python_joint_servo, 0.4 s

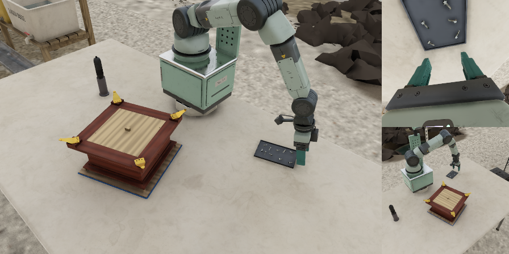R joints -76 62 16 92 -27 19 1, 15 532 800, -7 19 -98, -96 -29 1, 68. Camera 862 762 1583, -56 -52 -64, -68 73 0
arm.servo_j([-1.326, 1.076, 0.271, 1.606, -0.480, 0.324, 0.011])
arm.gripper.move(0.068)

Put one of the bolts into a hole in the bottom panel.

arm.servo_j([-1.343, 1.098, 0.255, 1.594, -0.484, 0.306, 0.019])
